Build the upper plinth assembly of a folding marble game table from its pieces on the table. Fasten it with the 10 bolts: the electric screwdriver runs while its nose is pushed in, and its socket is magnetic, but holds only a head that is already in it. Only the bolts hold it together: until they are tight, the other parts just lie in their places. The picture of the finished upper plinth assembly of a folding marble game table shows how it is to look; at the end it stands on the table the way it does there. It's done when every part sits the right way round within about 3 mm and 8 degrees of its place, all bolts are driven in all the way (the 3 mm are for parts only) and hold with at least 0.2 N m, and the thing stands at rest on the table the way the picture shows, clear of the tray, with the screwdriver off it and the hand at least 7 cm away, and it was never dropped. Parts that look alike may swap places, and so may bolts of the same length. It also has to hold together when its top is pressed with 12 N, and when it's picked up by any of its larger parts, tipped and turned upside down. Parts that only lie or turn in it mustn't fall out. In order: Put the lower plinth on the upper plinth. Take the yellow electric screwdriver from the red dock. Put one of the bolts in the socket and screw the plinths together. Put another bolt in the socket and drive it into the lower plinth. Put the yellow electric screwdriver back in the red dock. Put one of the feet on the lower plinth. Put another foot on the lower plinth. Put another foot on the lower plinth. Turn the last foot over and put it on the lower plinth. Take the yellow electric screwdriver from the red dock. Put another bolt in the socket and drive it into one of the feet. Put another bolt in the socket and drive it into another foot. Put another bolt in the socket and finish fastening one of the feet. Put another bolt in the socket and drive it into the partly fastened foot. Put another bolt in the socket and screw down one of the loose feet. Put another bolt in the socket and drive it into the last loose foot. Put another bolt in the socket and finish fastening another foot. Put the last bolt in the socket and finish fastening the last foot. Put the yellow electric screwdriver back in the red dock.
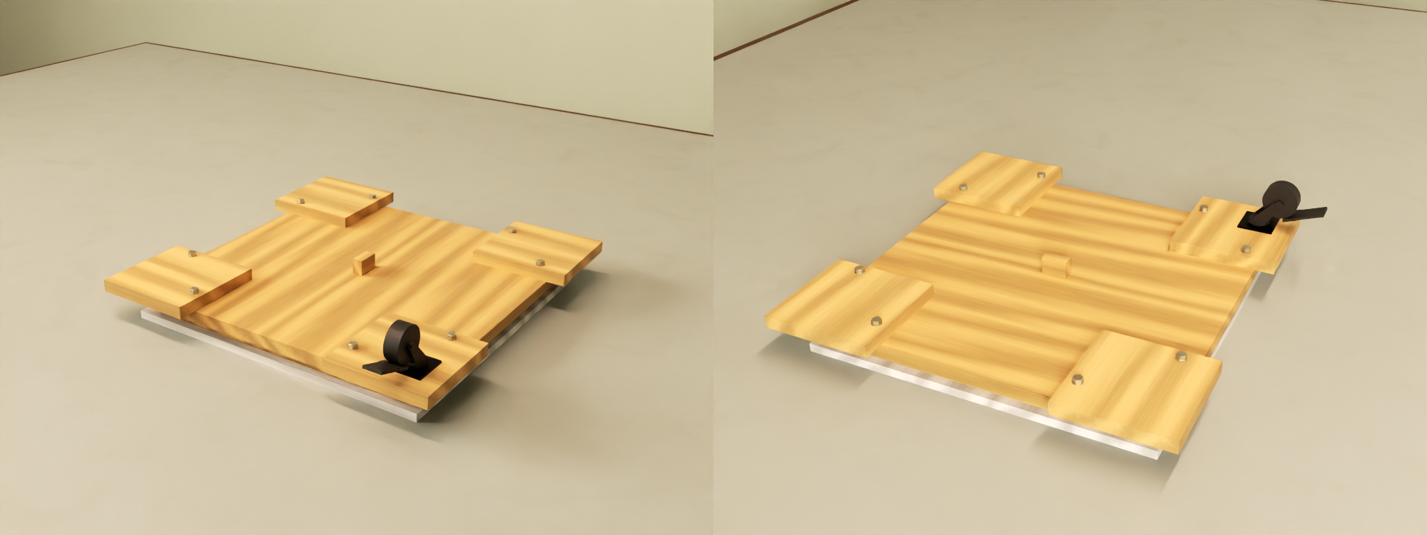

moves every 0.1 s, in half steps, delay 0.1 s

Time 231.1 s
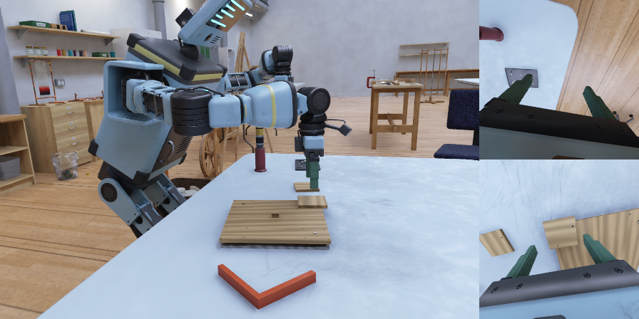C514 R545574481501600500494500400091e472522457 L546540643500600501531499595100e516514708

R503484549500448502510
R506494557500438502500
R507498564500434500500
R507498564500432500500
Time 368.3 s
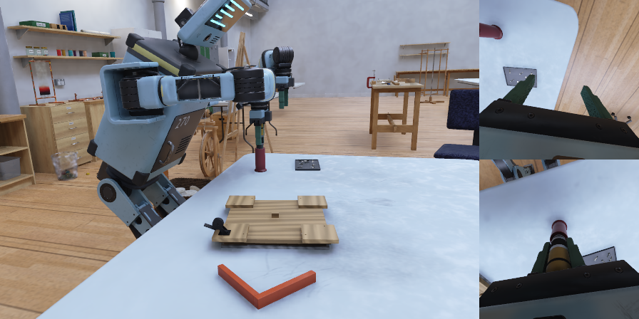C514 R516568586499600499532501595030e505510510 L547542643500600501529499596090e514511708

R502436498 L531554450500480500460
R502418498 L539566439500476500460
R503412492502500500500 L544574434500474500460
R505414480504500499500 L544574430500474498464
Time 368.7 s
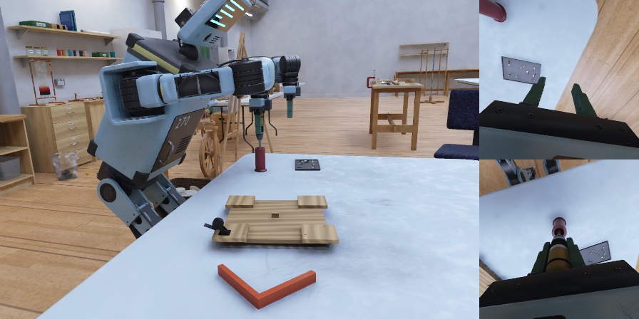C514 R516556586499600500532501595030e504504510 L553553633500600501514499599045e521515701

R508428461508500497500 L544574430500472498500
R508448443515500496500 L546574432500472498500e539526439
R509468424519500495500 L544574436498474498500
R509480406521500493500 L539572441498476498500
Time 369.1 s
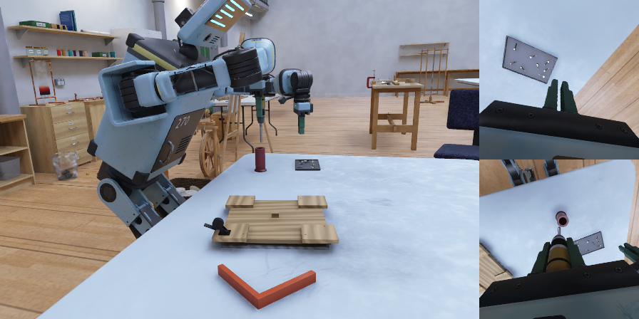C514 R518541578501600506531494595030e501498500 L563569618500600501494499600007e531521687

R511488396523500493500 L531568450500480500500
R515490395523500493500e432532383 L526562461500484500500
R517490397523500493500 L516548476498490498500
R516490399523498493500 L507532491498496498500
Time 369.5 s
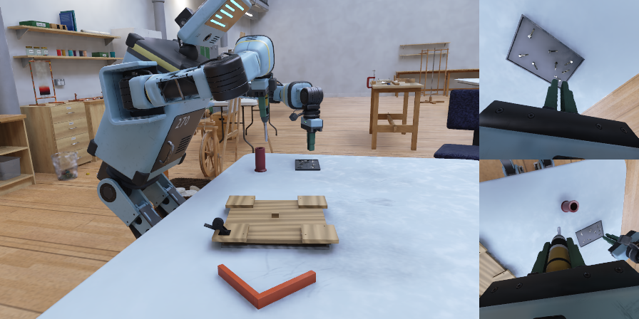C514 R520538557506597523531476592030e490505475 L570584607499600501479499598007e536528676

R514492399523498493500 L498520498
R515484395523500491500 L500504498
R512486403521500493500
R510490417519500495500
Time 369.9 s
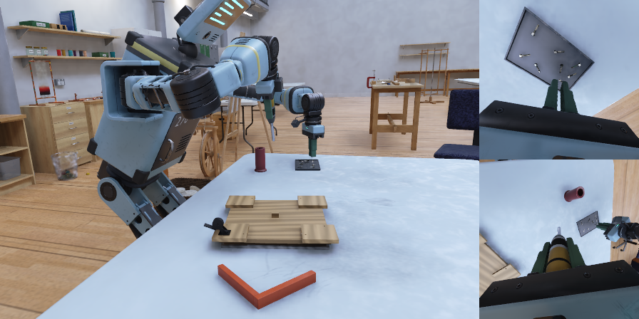C514 R524535535511591541528458586030e472513457 L570589606500600501477499597007e536529674

R511494437515500496500
R508498457511500495500
R505500477
R501498490
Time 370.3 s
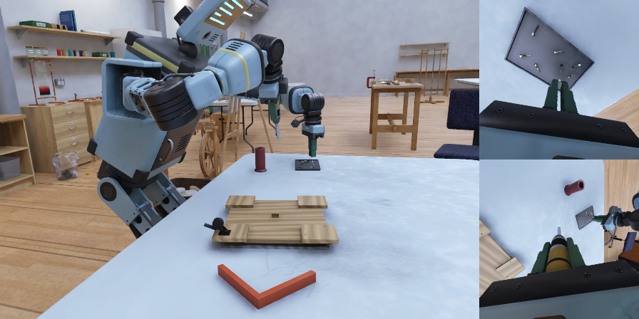C514 R526534520514585551526447581030e460517450 L570589606500600500477500597007e536529675

R500498498
hold
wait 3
R500498500502500500500
hold
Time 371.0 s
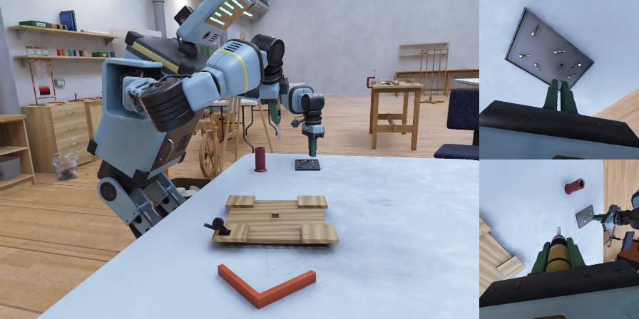C514 R526534519515585551526447581030e460517449 L570589606500600501477500597007e536529675

hold
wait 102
L498502500
L494506497500498500500
L488510496
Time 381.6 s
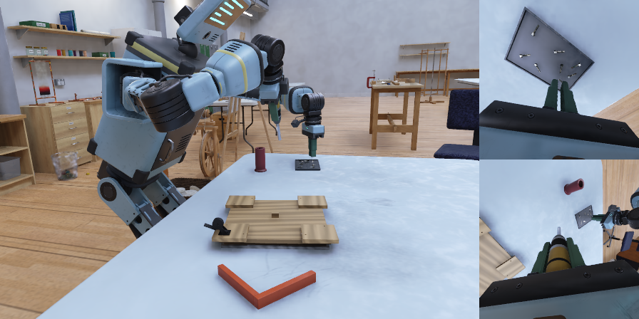C514 R526534519515584552526446580030e460517449 L570589606500600500477500597007e536529675

L483516493500498500500
L481518493500498500500
L486516496
L492510499
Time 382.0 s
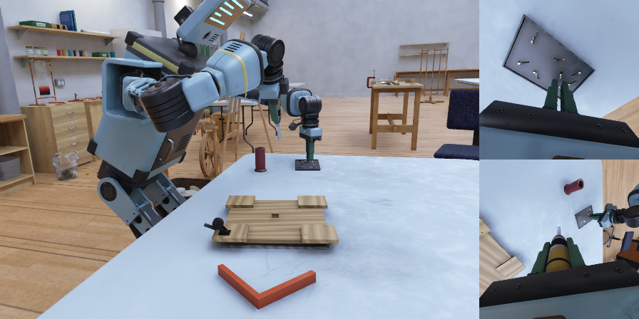C514 R526534519515584552526446580030e460517449 L567592605500600500476500597007e535531675

L496506499
hold
hold
hold
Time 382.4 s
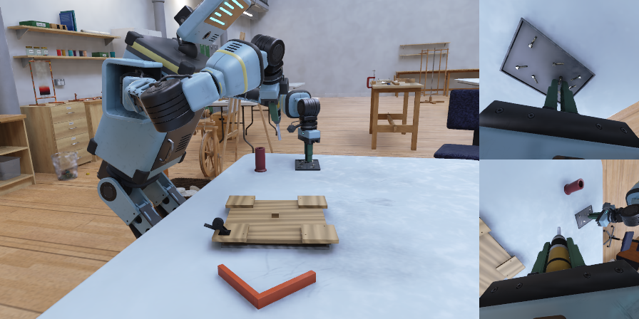C514 R526534519515584552526446580030e460517449 L566593604500600500476500597007e535532675

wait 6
L500500498
L500502498
L500508500
L500512500
L500512500
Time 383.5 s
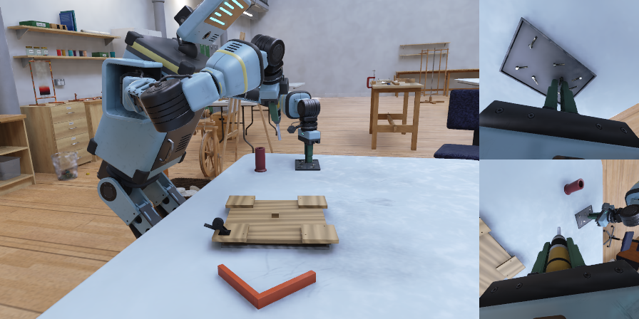C514 R526534519515584552526446580030e460517449 L566594604500600501476500597007e535532674

L500508500
L500500500
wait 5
L500500502500500500493
hold
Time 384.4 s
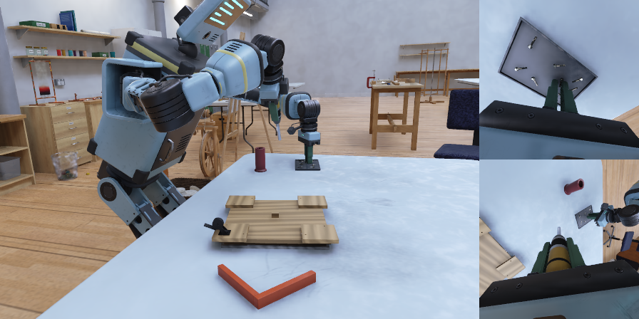C514 R526534519515584552526446580030e460517449 L566595604500600500476500597007e535533674

hold
hold
hold
hold
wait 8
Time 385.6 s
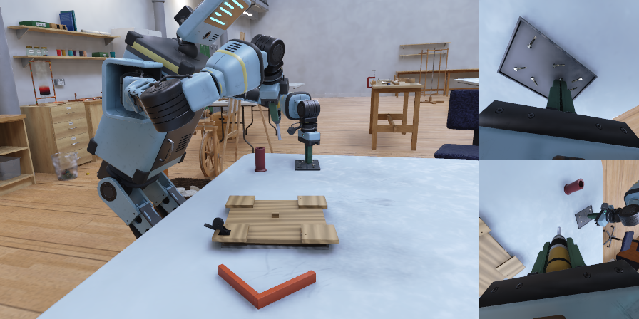C514 R526534519515584552526446580030e460517449 L566595604500600500476500597001e535533674

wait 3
L500494500
L500486500
L499476494498496500500
L492468485495492503500
L482462469489486507500
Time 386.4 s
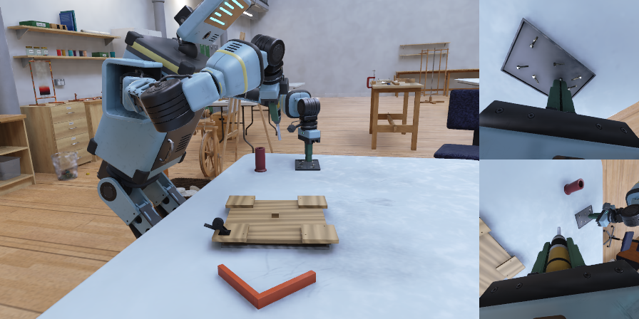C514 R526534519515584552526446580030e460517449 L566592604500600500475500597001e535532674

L473458450483478508500
L464462430476470511500
L454470415471464516500e505510482
L449474404469460520500
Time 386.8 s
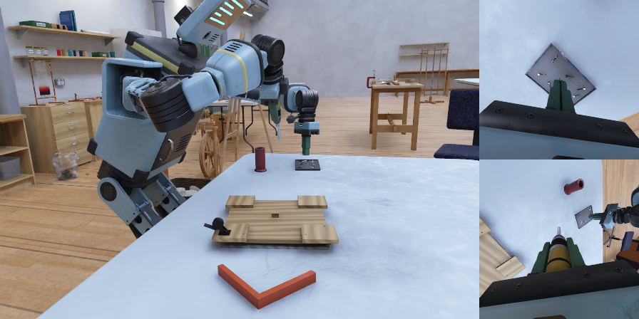C514 R526534519515584552526446580030e460517449 L561584593496599488460510591001e536532673

L448474400468458524500
L449472402468460526500
L451472406470462528500
L449472406469462530500e498528471
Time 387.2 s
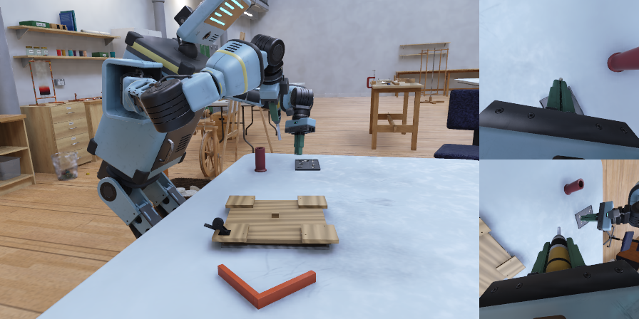C514 R526534519515584552526446580030e460517449 L550578572487592463432519571001e536537667

L449474406471462532500
L452472408473466535500
L454470415475470535500
L460470426478474529500
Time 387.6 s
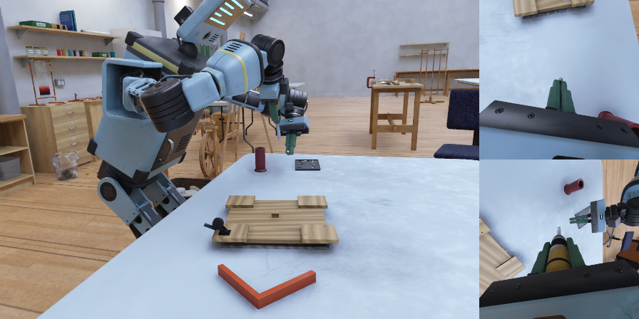C514 R526534519515584552526446580030e460517449 L539572552480578440412513546001e536543660

L468474441483480522500
L478478458490488515500
L488486474495494509500
L496492487e503494492
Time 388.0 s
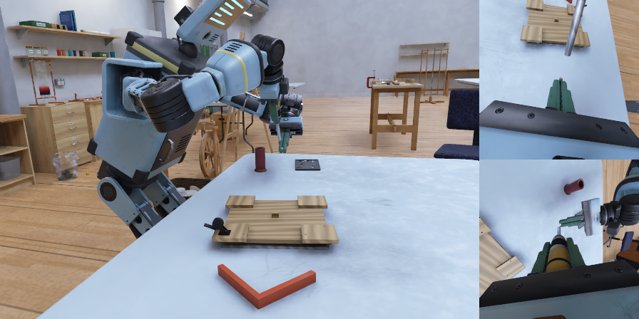C514 R526534519515584552526446580030e460517449 L532566539477566428405501531001e534549653

hold
L500498500
hold
hold
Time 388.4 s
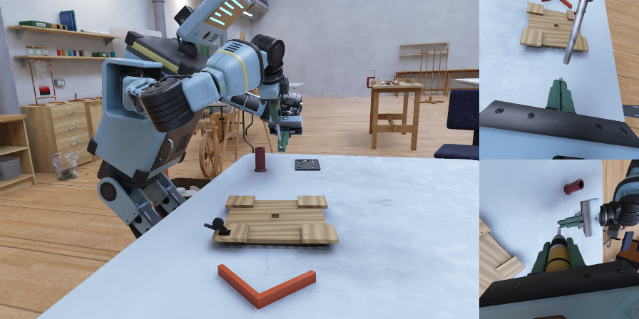C514 R526534519515584552526446580030e460517449 L531565537477565427405500530001e535548652

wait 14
R501508504
R504524513
R504530517
R502522514
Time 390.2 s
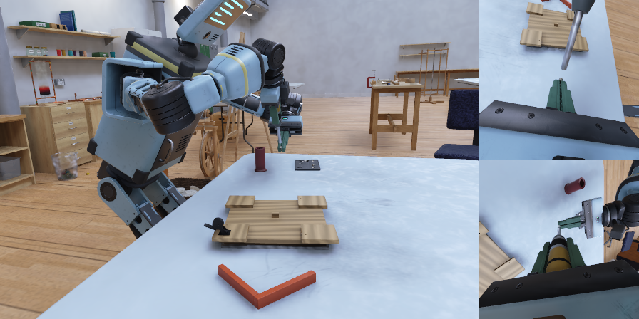C514 R526537521515584552526446580030e460518450 L531565537477565427405500530001e535548652

R503512508
hold
hold
hold
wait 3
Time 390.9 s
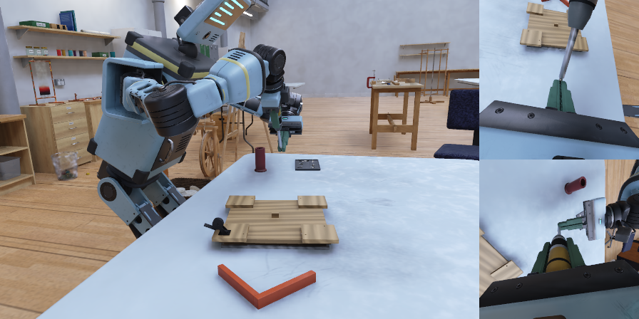C514 R527540522515584552526446580030e461520450 L531565537477565427405500530001e535548652

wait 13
R500504502
R501508504
R501510506
R501510506
R501510508
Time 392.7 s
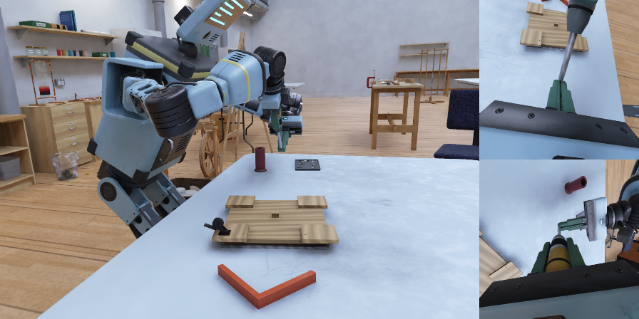C514 R527541523515584552526446580030e461521450 L531565537477565427405500530001e535548652

R501510508
R501508506
hold
R499508504
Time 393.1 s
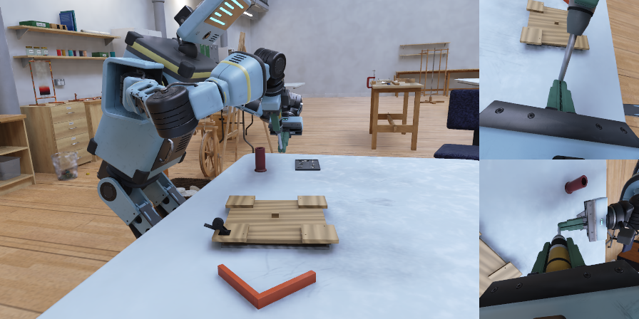C514 R527542524515584552526446580030e461521451 L531566538477565428405500530001e535548652

R501508506
R501508506
hold
R499508506
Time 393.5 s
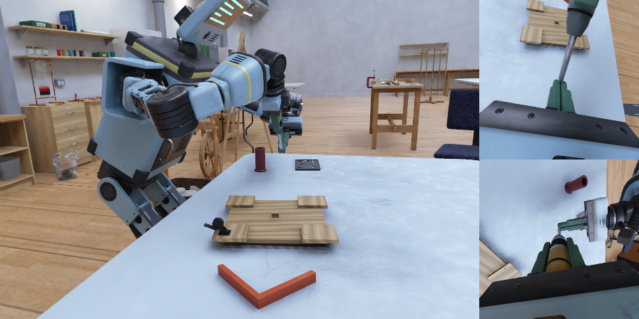C514 R527543524515584552526446580030e462521451 L531566538477566428405500530001e535548652

hold
R501508506
R501508506
hold
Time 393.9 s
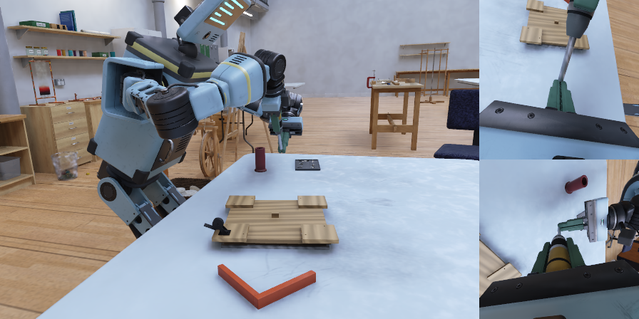C514 R527543524515584552526446580030e462521451 L531566538477566428405500530002e535548652

hold
hold
hold
Re515560520
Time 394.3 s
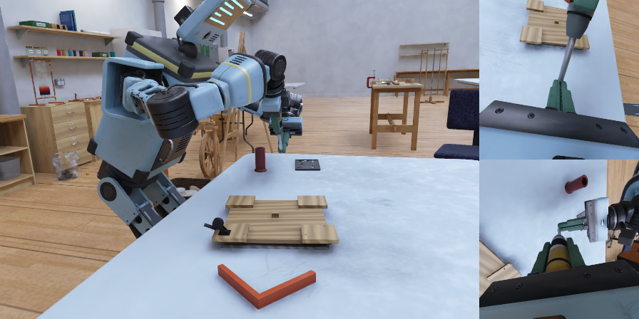C514 R527543524515584552526446580030e462522451 L531566538477566428405500530001e535548652

hold
R500504502
R498494498 L497490493496498499514
L497490495496500499508
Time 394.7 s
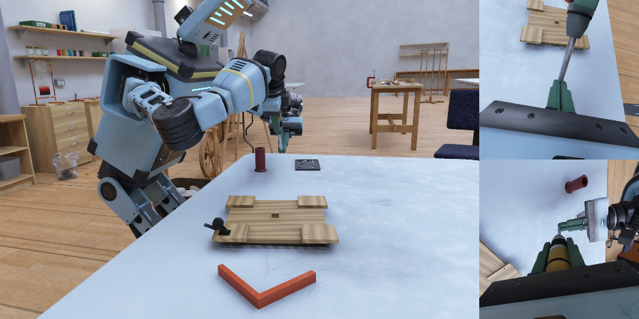C514 R528543524515584552526446580030e463529453 L532566538477566428405500530001e535548652

hold
hold
R500498500
R499494496
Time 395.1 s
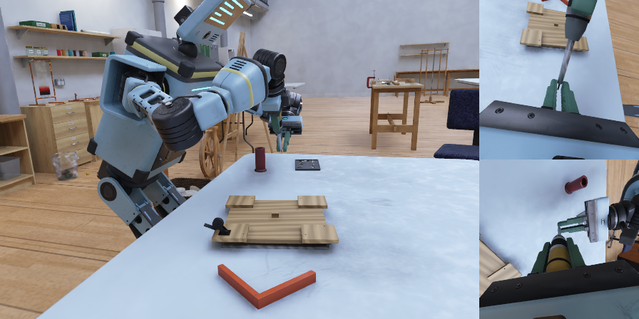C514 R527543524515584552526446580030e463528453 L531565537477565427405500530010e535548652

R495490491 L500498500
R487488478493500503500 L503494507
R477490462485500504500 L506490515500502498500
R466496443477500507500 L507488523500510488500
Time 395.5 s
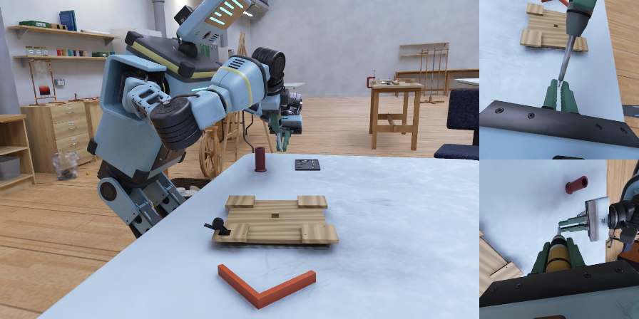C514 R526541522514585550526448581030e462527452 L531565537477565427405500530009e535547652

R454506425468500510500 L508492529499520478500
R442514411462502515500 L510496530497534463500
R436518408457502516500 L512502530497548451500
R439524415458500514500e458474480 L512508532496558441500
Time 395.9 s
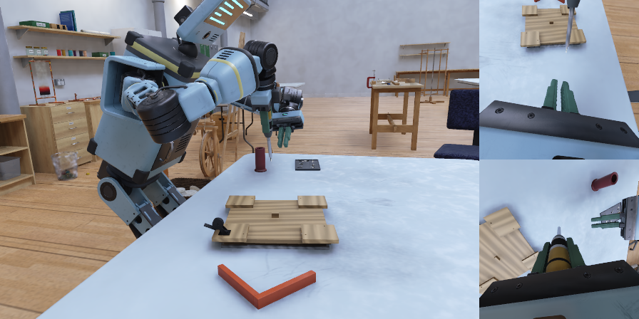C514 R517542507508595530529469590030e456522448 L533563543477567430411516544009e536545656

R448530424464500511500e456470482 L512514532497564437500
R462534444475500508500 L514516532497566437500
R475536464483500506500 L514516530499570439500
R488532484491500505500 L512516530498572443500
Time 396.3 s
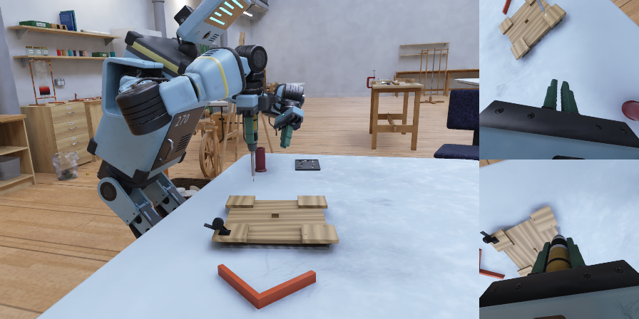C514 R506549491500600505531495595030e447518444 L536565550480576438455549575009e537541659

R495522493 L512514532500574443500
R498510500 L512514532500574445500e507478509
L512514530499576447500
L512514530501578450500
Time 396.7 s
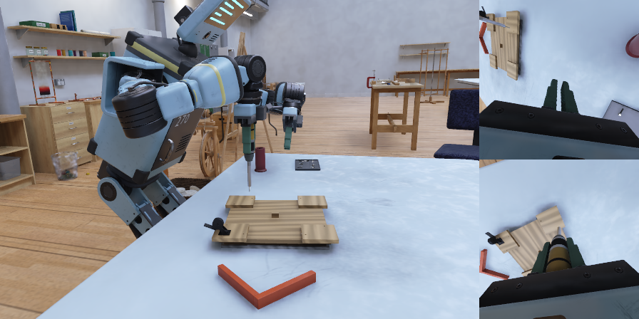C514 R504554489498600501531500595030e445520444 L538569557482584448522554581009e538537660

L514512532503580452500
L516514533502582456500
L516514533504582458500e503482507
L514514532504584460500
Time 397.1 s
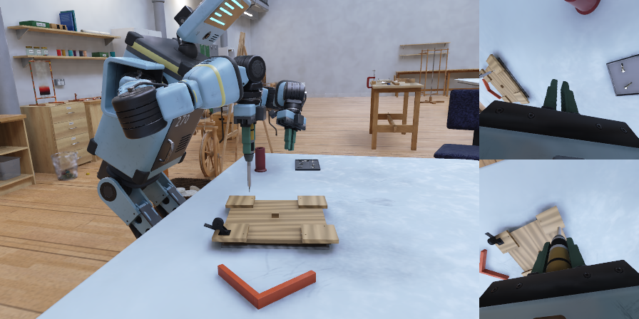C514 R504554489498600501531500595030e445520444 L541572564486590459579535550009e538534662

L512514532505584462500
R500500500 L512516532507586465500
L512512532507588467500e503482505
L512512532508588471500
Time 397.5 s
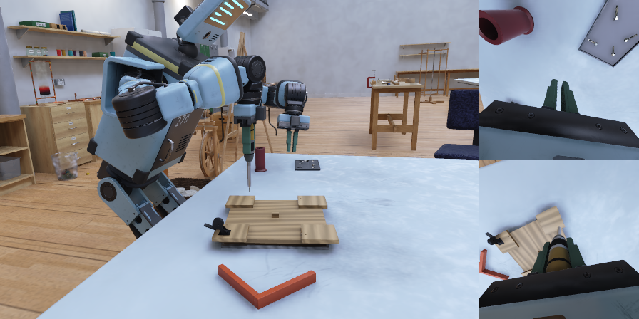C514 R504554489498600501531500595030e445520444 L544575571490595471599508493009e539531663

L512512532508588475500
L512514532509588477500
L511514534509590479500
L511514534511590481500e502484502
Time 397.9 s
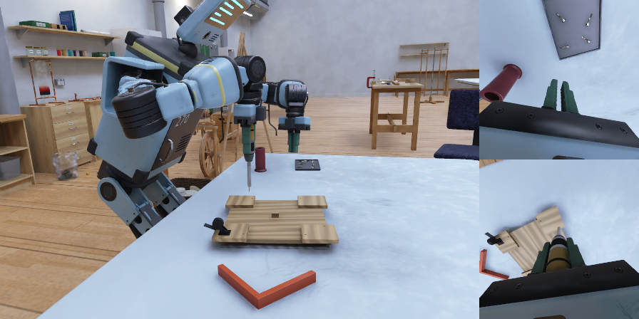C514 R504554489498600501531500595030e445520444 L547578578493598483574493433009e539529664

L511514534512590484500
L512518530512586488500
L510522526512578490500
L509524520509562491500
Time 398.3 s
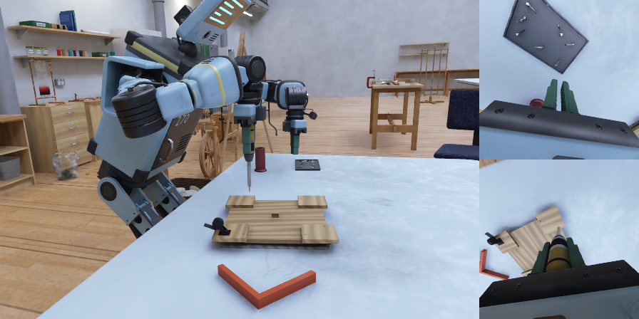C514 R504554489498600501531500595030e445519444 L549581585497600495517495402009e540526664

L506526515507544495500
L503526508502524498500
L501522504500508498500
L502514502500502498500
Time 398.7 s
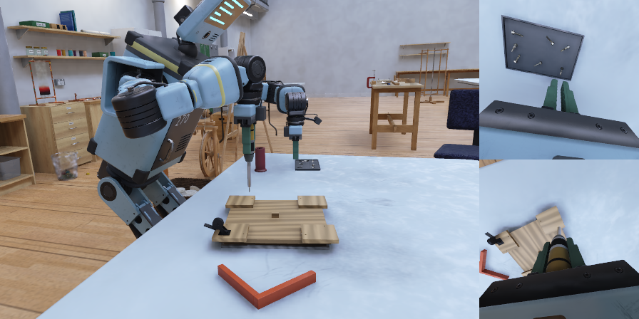C514 R504554489498600501531500595030e445519444 L551586588500600500482500402009e539527664

hold
hold
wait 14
R503506496
R507516493
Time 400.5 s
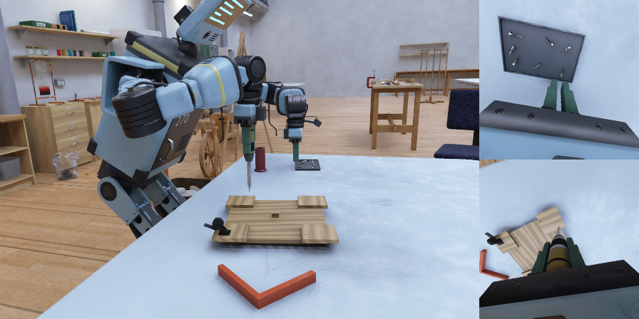C514 R504554489498600501531500595030e445519444 L551588588501600500481500402009e539528664

R507518491
R505512493
R503506496
hold
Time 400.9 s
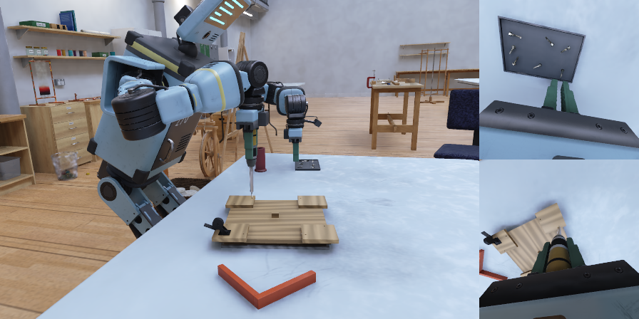C514 R505558487498600501531500595030e445521444 L551588588501600500481500402009e539528664

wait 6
R500498500
hold
R500496502
hold
hold
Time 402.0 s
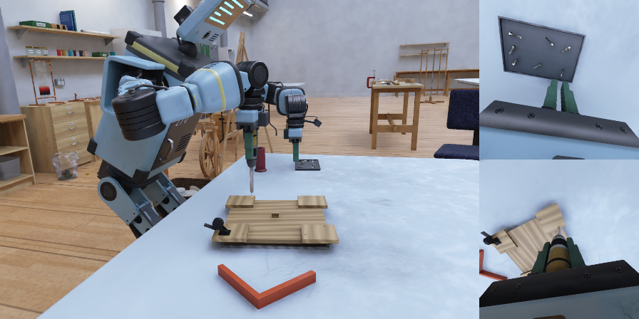C514 R505557487498600501531500595030e445521444 L551588588501600500481500402009e539528664

R500498502
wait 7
R500500500
R500502500
R500502500
